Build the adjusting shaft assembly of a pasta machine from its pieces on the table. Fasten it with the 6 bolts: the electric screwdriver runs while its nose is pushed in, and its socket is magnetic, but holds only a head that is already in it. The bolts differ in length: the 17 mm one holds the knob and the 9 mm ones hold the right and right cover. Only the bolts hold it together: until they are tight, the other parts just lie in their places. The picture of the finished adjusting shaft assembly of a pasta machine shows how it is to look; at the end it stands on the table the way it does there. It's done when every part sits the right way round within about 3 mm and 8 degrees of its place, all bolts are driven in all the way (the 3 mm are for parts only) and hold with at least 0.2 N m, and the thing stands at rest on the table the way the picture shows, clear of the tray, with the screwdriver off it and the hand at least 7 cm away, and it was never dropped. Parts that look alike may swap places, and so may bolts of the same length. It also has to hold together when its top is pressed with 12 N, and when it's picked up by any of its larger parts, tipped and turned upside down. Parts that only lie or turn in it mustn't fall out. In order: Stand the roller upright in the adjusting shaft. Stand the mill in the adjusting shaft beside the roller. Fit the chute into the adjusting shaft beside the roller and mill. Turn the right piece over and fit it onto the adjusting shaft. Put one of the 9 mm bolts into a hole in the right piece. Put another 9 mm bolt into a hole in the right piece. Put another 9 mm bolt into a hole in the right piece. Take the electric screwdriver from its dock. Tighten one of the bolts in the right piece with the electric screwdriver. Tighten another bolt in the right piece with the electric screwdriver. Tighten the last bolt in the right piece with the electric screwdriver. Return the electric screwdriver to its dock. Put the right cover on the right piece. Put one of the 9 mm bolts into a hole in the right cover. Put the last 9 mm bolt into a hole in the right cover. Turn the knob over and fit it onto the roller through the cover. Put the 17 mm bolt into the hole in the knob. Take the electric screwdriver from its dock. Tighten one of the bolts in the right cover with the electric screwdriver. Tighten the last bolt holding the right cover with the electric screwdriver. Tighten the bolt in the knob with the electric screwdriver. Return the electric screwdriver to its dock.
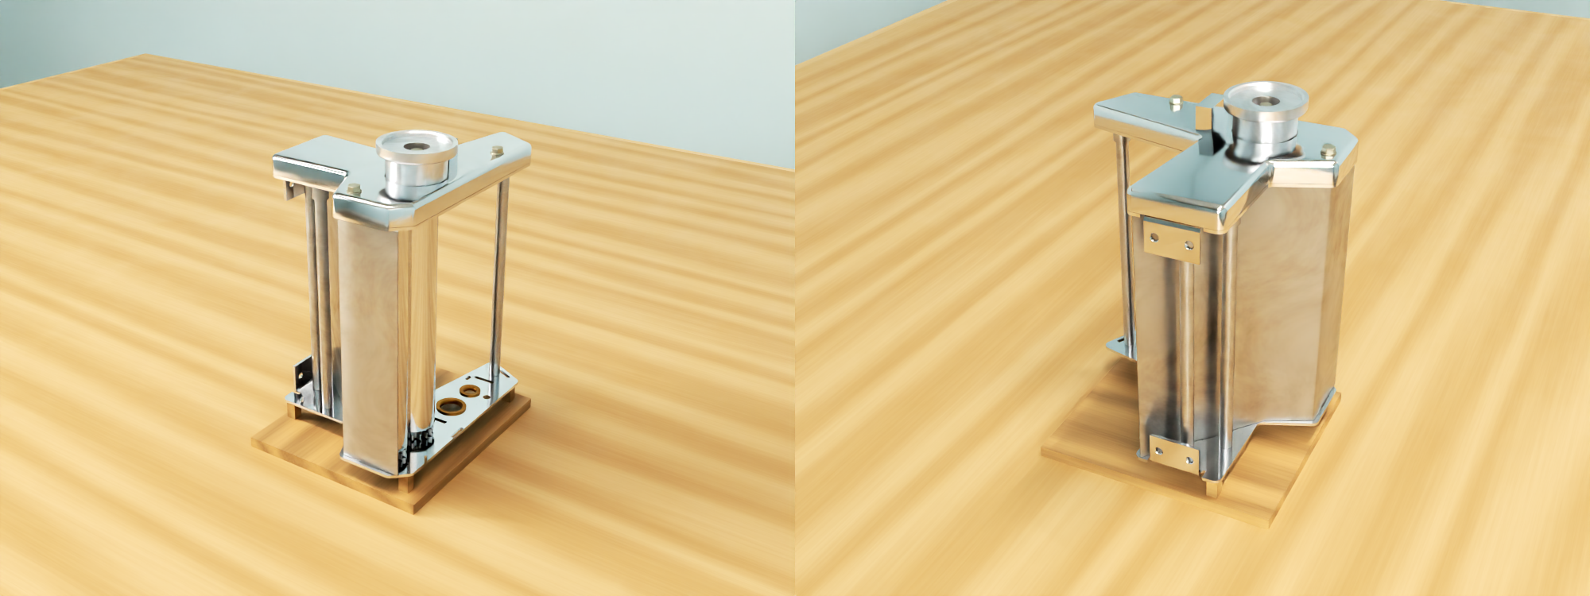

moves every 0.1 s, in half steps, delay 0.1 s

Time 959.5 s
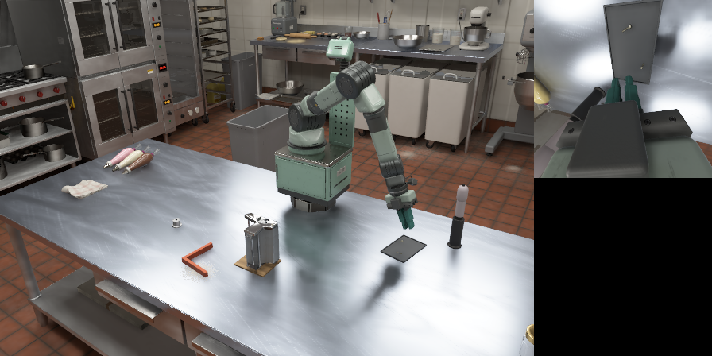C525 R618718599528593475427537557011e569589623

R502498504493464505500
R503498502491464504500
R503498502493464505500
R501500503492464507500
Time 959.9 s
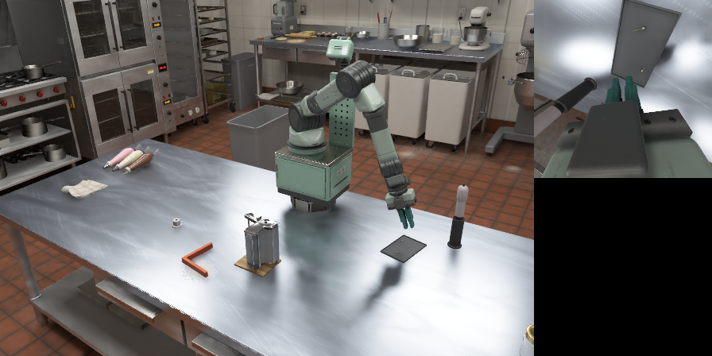C525 R618717599531592477413537532011e569589623

R502500501492466507500
R501500503493466505500
R502498501493464505500
R501500503492464507500
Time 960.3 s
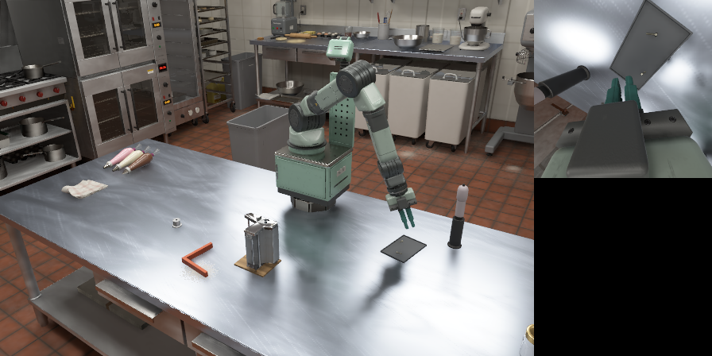C525 R619717600532592480406534505011e569588623

R502502504492464507500
R501502503493464505500
R502502501493466505500
R502502501492464507500
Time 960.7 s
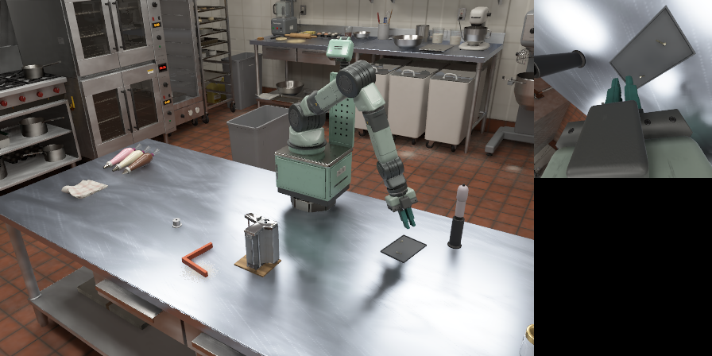C525 R619717600533593483407529477011e569588623

R501502503493464508500
R501502503494464506500
R501502503493464505500
R499504502493464508500
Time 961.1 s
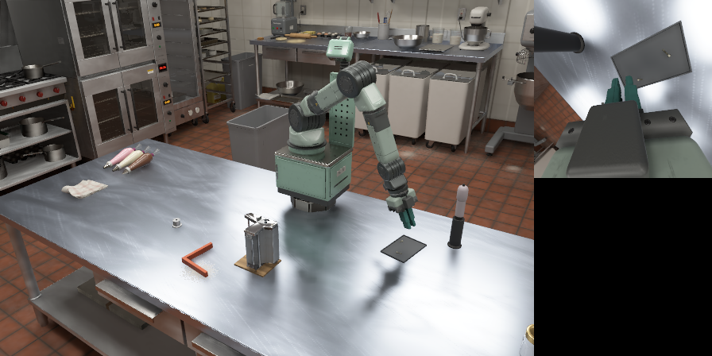C525 R619718601533594487416523451011e569589623

R501504503493464508500
R501504503494464506500
R501506503494464506500
R499506502494464506500
